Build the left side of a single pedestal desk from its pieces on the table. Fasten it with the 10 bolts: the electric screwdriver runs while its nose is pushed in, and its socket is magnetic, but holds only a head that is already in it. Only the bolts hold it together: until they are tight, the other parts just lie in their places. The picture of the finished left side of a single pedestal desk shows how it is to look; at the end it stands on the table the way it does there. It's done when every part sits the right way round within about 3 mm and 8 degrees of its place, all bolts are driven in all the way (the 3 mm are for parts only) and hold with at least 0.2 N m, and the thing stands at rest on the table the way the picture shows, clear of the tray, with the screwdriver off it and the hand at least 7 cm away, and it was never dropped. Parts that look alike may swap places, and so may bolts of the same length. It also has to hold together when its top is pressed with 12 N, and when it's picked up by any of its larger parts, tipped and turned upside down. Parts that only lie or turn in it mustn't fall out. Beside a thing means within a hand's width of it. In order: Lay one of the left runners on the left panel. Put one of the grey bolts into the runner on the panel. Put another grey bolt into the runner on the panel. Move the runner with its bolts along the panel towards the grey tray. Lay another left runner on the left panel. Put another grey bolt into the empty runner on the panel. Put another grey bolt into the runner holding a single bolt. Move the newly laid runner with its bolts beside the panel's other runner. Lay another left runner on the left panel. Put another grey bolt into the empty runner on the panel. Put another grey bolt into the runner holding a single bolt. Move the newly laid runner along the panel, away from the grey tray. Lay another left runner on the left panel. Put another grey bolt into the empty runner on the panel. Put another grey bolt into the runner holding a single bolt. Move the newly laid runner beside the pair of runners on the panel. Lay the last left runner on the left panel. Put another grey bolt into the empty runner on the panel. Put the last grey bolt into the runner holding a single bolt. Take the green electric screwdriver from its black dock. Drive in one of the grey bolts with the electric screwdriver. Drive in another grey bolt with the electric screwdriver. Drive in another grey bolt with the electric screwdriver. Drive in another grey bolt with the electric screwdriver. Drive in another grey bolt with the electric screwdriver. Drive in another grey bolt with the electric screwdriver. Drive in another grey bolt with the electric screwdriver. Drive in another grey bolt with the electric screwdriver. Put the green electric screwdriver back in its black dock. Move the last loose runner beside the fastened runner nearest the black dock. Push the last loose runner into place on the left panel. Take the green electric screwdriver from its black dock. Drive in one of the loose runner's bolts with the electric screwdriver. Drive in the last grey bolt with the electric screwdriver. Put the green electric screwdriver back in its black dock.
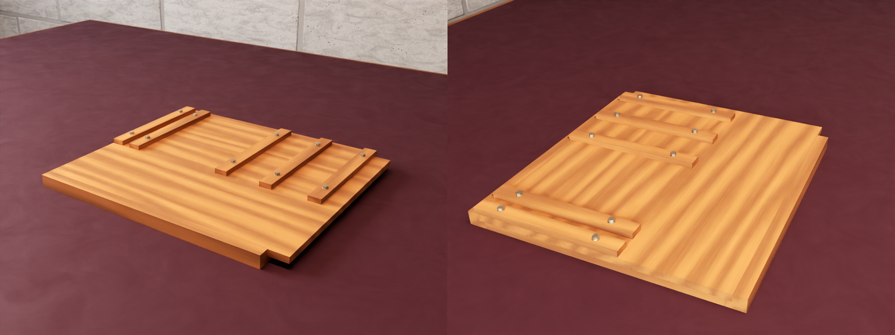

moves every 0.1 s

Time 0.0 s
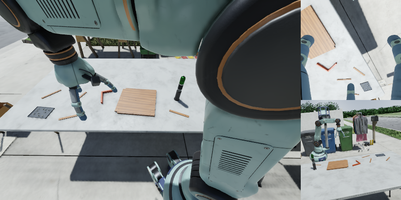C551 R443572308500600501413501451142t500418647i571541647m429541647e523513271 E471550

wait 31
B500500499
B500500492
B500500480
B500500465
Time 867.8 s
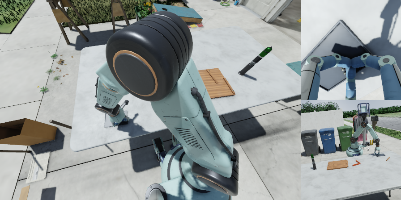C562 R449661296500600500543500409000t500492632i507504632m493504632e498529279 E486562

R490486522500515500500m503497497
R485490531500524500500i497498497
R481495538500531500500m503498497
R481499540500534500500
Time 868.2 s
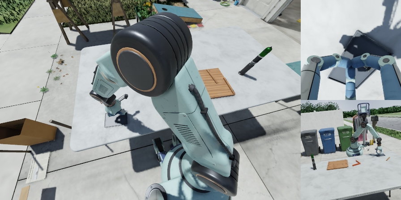C562 R443656309500600500510500400001t500492632i507504632m492504632e498531283 E486562

R483503537500531500500t500502498i497498498
R485507530500524500500
R490510519500514500500
R495512510501506500500
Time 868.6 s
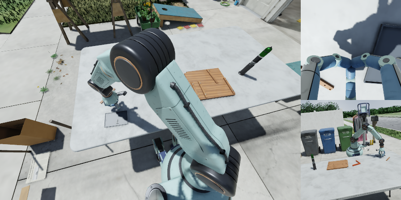C562 R437659322500600499473499404001t500492631i507504632m492504632e494540289 E486562

R498513504501502500500
R499511501
R500508500t500502499
R500504500
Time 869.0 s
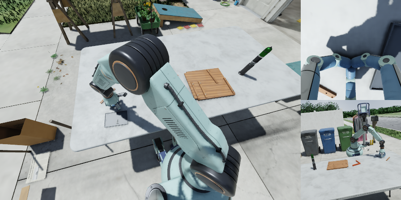C562 R436664323500600500472500404001t500492631i507504632m492504632e492543290 E486562

R500502500500500501500
hold
hold
hold
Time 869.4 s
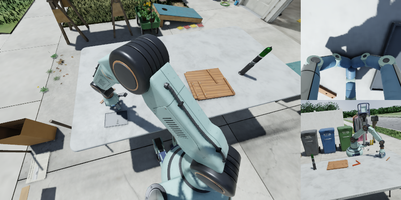C562 R436664323500600500471500404001t500492632i507504632m492504632e492543291 E486562

hold
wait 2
Ri496498498m504498498
Rt500507495i490494492m510494492
Rt500513490i483490484m517490484
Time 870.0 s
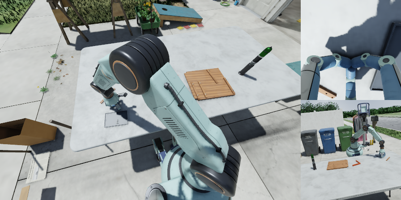C562 R436664323500600500472500404000t500492631i507504632m492504632e492543291 E486562

Rt500516487i479488479m521488479
Rt500515489i481489482m519489482
Rt500507496i491494493m510495493
Rt500499500i501500500m499500500
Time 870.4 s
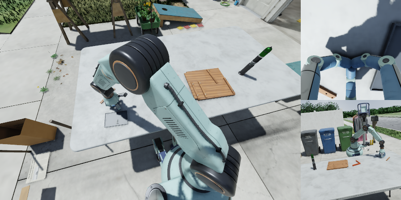C562 R436664323500600500472500404000t500493632i507504632m493504632e492543291 E486562

Rt500498500m498501500
Rt500498500i501501500
hold
Rt500498500i502501500m498501500
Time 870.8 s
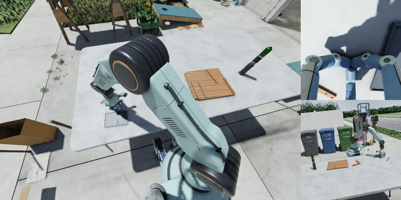C562 R436664323500600500472500404004t500490632i508505632m491505632e492543291 E486562

Rt500497500i503501500
Rt500498500m498501500
Ri501501500
Rt500499500i501501500m498501500
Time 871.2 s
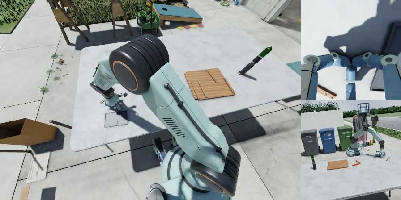C562 R436664323500600500472500404008t500488632i510506631m489506632e492543291 E486562

R500497500499502499500
R500493501497506499500
R498490503493513498500t500499501i501500501
R496490504488522497500m500500501
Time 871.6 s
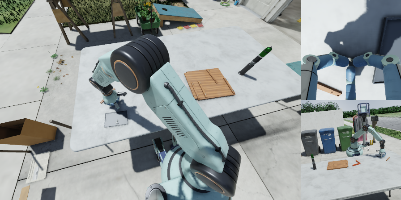C562 R435661323502600492458494410010t500487632i511507632m488507632e492543292 E486562

R495491505485527495500t500499501i501501501
R495492506484529492500t500499500
R496494504487524492500t500499500
R498496503491517494500i501500500
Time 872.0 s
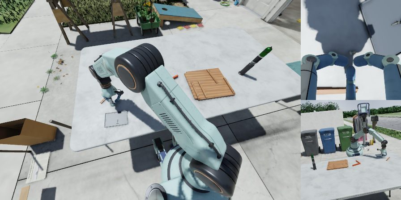C562 R434658325505596471425484435012t500486632i512507633m488507633e490552297 E486562

R499498502495510497500
hold
R500500500
hold
hold
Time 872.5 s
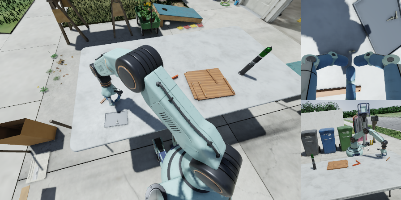C562 R434658325505595468422484440012t500486632i512507633m488507633e490554299 E486562

hold
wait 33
R500501499500504499500
R501503498500509499500
R503505497500516500500
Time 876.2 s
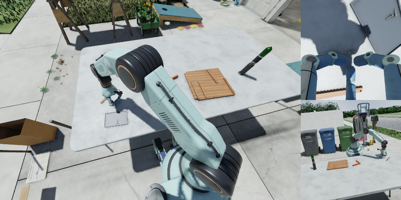C562 R434658325503595468418484445012t500486632i512507633m488507633e490553299 E486562

R505506495500524501500
R506508494500525500500
R505509495499520500500
R503509497499512500500
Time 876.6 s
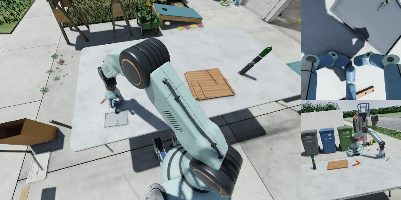C562 R436662322492595469404484476012t500486632i513507633m488507633e494549299 E486562

R501507499500505500500
R499504500
R500502500
Rm499501500
hold
Rm499501501
Rt500499501
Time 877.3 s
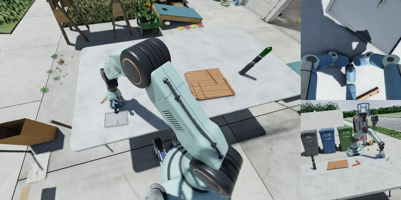C562 R436664322491595469403484480012t500486632i513507632m488507632e494549299 E486562

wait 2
Rt500504501i496498500m503498501
hold
Rt500505500i496498500m504497500
Rt500505500i496497500m504497500
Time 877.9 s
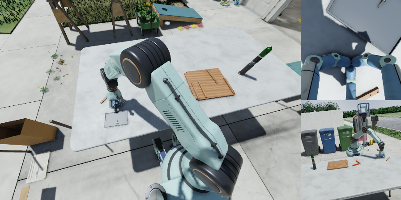C562 R436664322491595469403484480003t500491633i509505633m492505632e494549299 E486562

Rt500505500i496497500m504497500
Rt500499500i496497500m499500500
Rt500501498i498499498m502498497
Rt500504496i496498496m505497495
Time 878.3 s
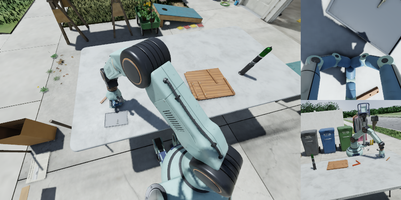C562 R436663322491595469403484480001t500492633i506503632m492504633e494549299 E486562

R500502500t500504497i497499497m506497496
Rt500504498
Ri498499499
hold
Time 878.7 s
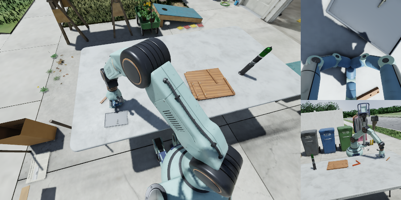C562 R436664322491595469403484480000t500492633i507504631m492505632e494549299 E486562

Ri497499499
hold
hold
hold
Rm505496496
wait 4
Ri498499500
R500500499
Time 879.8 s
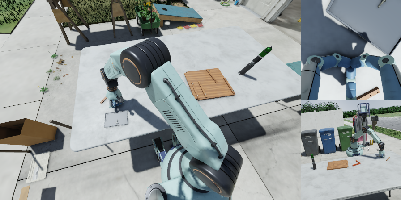C562 R436664322491595469403484480000t500492633i507504631m492505633e494549299 E486562

R500499499
R499497500
R500495499502499500500i497500499
R501493497507496501500
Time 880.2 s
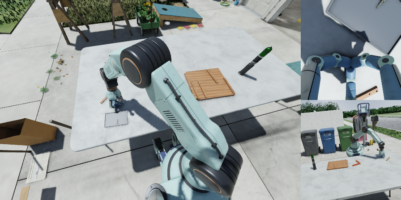C562 R436662322491595470403484479000t500492633i507504632m492504632e494548298 E486562

R501493494514492501500
R502495490521488500500i497499498
R503497487526485499500
R503497487528483498500
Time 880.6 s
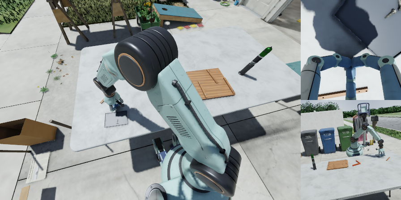C562 R437660319493600497409493459000t500492633i507504633m492504632e496538289 E486562

R502498488527484497500
R501499488525486496500
R501501488519489496500
R500502490509494497500
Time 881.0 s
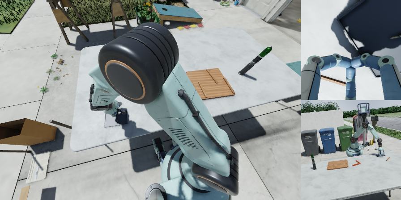C562 R438660314495595530420514441000t500492633i507504632m493504632e493533279 E486562

R500502493501498499500m505497496
R501501495497500499500
R501500496495500499500
R501500496495500499500
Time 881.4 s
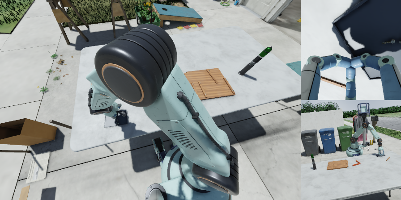C562 R438660312496596528421514440000t500492633i507504633m493504632e493533279 E486562

R501499497496500499500
R500497500500500500500
R500496504504500501500i496498497
R500495506508500501500
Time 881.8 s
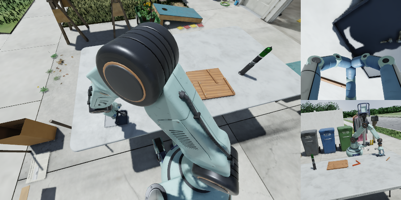C562 R438659312496596528421514440000t500493632i507505633m493504632e494532278 E486562

R499495506508500501500
R499497503505500501500
Ri496497497m504498497
hold
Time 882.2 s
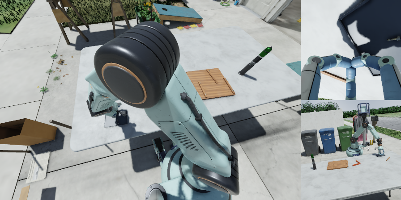C562 R438658313494594535421517441000t500493632i507505633m493504632e494531277 E486562

hold
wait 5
R500499500
R500497500
R502494501t500502499
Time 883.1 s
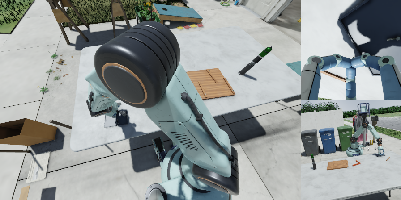C562 R438657313494594535421517441000t500493632i507505633m493504632e494531277 E486562

R505492502500502500500
R510491503499503500500i496497496
R515491505499504500500i495497496
R521492507499505500500
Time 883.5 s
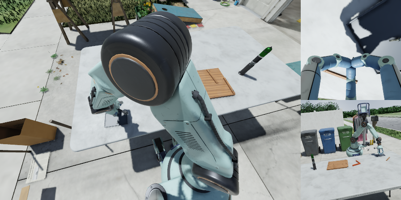C562 R442653315496594534419517444000t500493632i507505633m493504632e498528277 E486562

R525495509498506501500
R529497510498507501500
R531498510498508500500
R531499510498508500500
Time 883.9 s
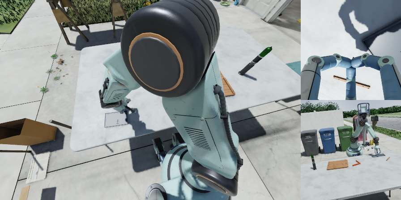C562 R454652319498595532413514452000t500493632i507505633m493504632e505524278 E486562

R532499511498508500500
R532499511499508500500
R531500510499508500500
R531499510498508500500
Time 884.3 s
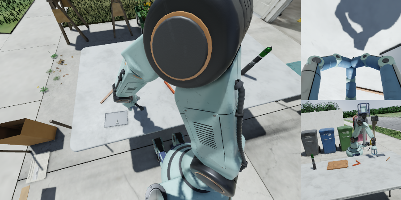C562 R468651323501595530408512463000t500493632i507505633m493504632e512521280 E486562

R532499511498509500500
R532500511499509500500
R533500511499508500500
R532499511499508500500
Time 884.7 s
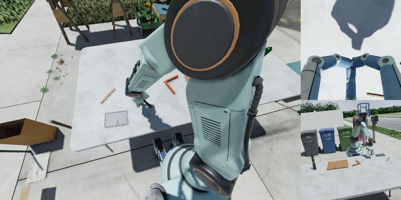C562 R483651328504596527404511475000t500493632i507505633m493504632e519519281 E486562

R532499511499508499500
R531500510499508499500i495497495
R531499511499508500500
R532499511499508500500
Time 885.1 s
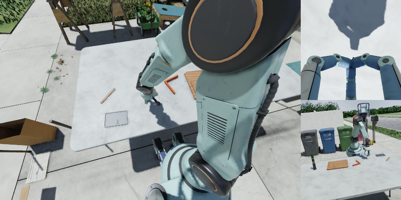C562 R497651333507597525401510487000t500493632i507505633m493504632e525517283 E486562

R531500511499508499500m504497497
R531500511499509499500t500502500
R532499511499509499500
R532499510500508499500i495496495
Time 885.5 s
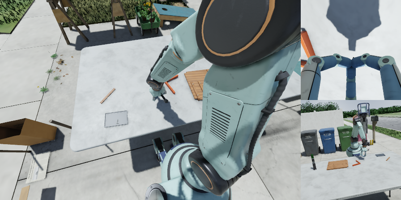C562 R511651337510597522401511499000t500493632i507505633m493504632e530517284 E486562

R532499511500508499500
R531499511500508500500
R532499511499508500500
R532499510499508499500
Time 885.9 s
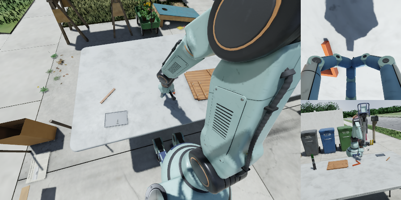C562 R525651342513597520401511511000t500493632i507505633m493504632e534517286 E486562

R532499511500509498500
R531499511500509499500
R532499511500508499500
R532499510500508499500
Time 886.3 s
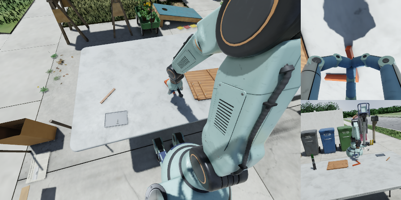C562 R540650347516597517404512524000t500493632i507505633m493504632e538518288 E486562

R532499510500508499500
R531499511500508499500i494496495
R531499511500508498500t500501500
R532499511500508498500
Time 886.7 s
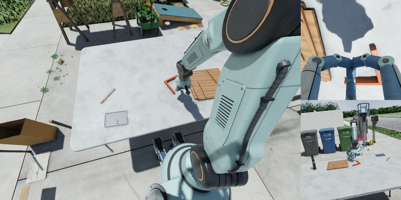C562 R554650351519597515408513536000t500493632i507505633m493504632e543519291 E486562

R532500511500508499500
R532500511500509499500
R532499511501509498500
R531499511501508498500
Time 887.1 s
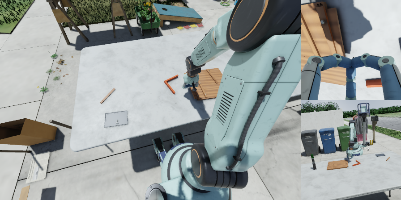C562 R568650356523597512413514547000t500493632i507505633m493504632e547522295 E486562

R532499511501508498500i494496494
R532499511500508498500
R532499511500508499500
R532499511501508499500
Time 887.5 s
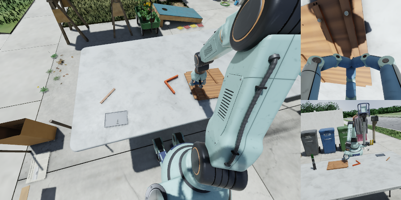C562 R582649361526596509420516558000t500493632i507505633m493504632e553525299 E486562

R532500510501508498500
R531500510501508498500
R531499511501508498500
R532499511501508498500
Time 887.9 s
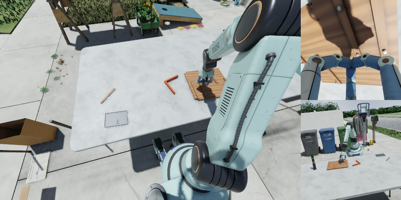C562 R597649366529596507428517567000t500493632i507505633m493504632e558529303 E486562

R532499511501508498500
R531500510501508498500
R530499510501508498500
R530500510501508498500
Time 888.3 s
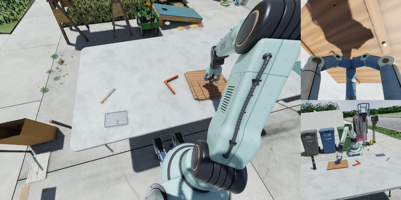C562 R611649370532595504438517576000t500493632i507505633m493504632e564534307 E486562

R530501510501507498500
R527503509501506498500
R522505508502506498500
R517506506501505498500
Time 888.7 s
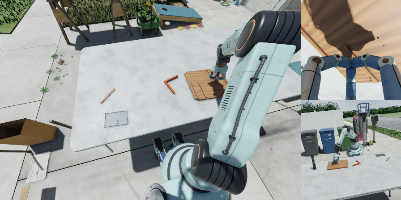C562 R623650374534594502446517582000t500493632i507505633m493504632e570539310 E486562

R512506504
R507506503501501499500
R504505501
R501504500
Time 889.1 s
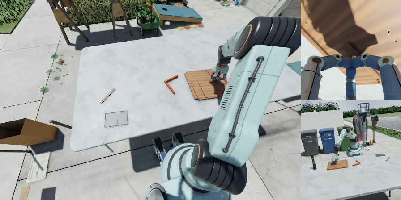C562 R626653375535593502449518584000t500493632i507505633m493504632e572543312 E486562

hold
hold
hold
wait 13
R502503499
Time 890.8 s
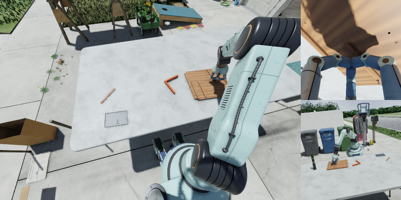C562 R626653375536593502449518584000t500493632i507505633m493504632e572543312 E486562

R503505498
R502505499
R500503500i494495494
hold
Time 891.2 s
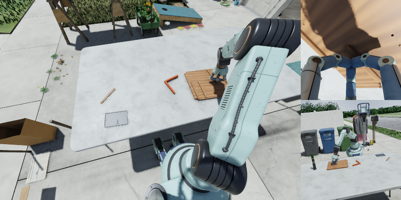C562 R627655375536593502449518584000t500493632i507504633m493504632e573544313 E486562

R500501500
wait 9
R500501500
R500502500
R500502500
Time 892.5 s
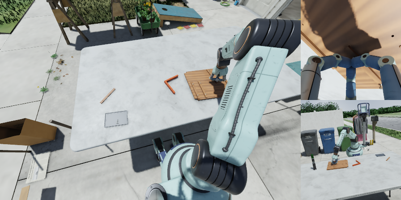C562 R627656375536593502449518584000t500493632i507504633m493504632e573544313 E486562

R500502500
hold
hold
hold
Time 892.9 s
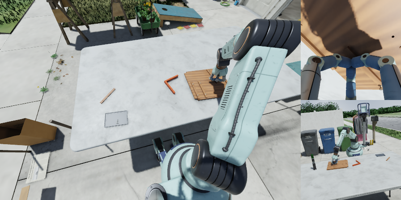C562 R627656375536593502449518584000t500493632i507504633m493504632e573544313 E486562

hold
hold
hold
hold
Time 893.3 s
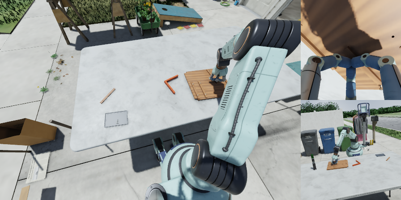C562 R627656375536593502449518584000t500493632i507504633m493504632e573544313 E486562

hold
hold
hold
hold
